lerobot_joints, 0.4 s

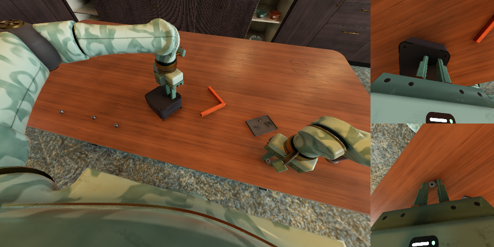R joints 89 66 -99 136 -139 94 -106, 360 -256 22, 0 0 -100, 50 87 0, 22. L joints 101 37 -93 101 120 -104 63, 520 163 94, -1 0 -100, -55 -84 0, 22. Torso joints 223. Base. Head 14 60. Camera 182 16 479, 48 12 -87, 24 -97 0
{"right_j1.pos": 88.6, "right_j2.pos": 66.0, "right_j3.pos": -99.4, "right_j4.pos": 135.7, "right_j5.pos": -139.1, "right_j6.pos": 94.3, "right_j7.pos": -106.3, "right_grip.pos": 20, "left_j1.pos": 100.6, "left_j2.pos": 37.2, "left_j3.pos": -93.4, "left_j4.pos": 100.8, "left_j5.pos": 119.5, "left_j6.pos": -103.6, "left_j7.pos": 63.2, "left_grip.pos": 20, "t1.pos": 223.3, "forward.pos": 0.0, "left.pos": 0.0, "turn_left.pos": 0.0, "pan.pos": 14.0, "tilt.pos": 60.3}

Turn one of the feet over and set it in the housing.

{"right_j1.pos": 89.5, "right_j2.pos": 66.5, "right_j3.pos": -98.9, "right_j4.pos": 136.5, "right_j5.pos": -138.3, "right_j6.pos": 95.3, "right_j7.pos": -106.7, "right_grip.pos": 12, "left_j1.pos": 101.4, "left_j2.pos": 37.2, "left_j3.pos": -93.5, "left_j4.pos": 101.1, "left_j5.pos": 120.5, "left_j6.pos": -104.2, "left_j7.pos": 63.8, "left_grip.pos": 20, "t1.pos": 223.2, "forward.pos": 0.0, "left.pos": 0.1, "turn_left.pos": 0.0, "pan.pos": 14.0, "tilt.pos": 60.3}
